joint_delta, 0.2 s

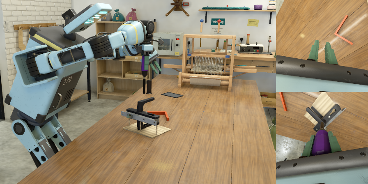R joints 133 2 -83 64 -77 104 35, 531 24 357, 0 0 -100, 50 -87 0, 33. L joints 99 68 -57 119 -114 84 -13, 541 349 279, 57 0 -82, -71 -50 -50, 17. Torso joints 412. Base. Camera 906 -1600 637, -24 94 -24, 97 25 1

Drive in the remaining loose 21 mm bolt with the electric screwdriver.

R489493487430477494432467 L499500499500500499500500 B500500500
